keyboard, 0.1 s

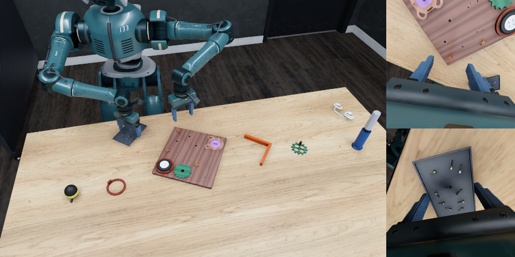R -311 1024 987, -1 100 0, 88 0 -47, 96. L -51 892 955, 0 100 0, -87 0 -50, 70. Base. Camera 1044, 0 72 70, 100 1 0

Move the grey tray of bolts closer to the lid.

R> d1 f3 x10
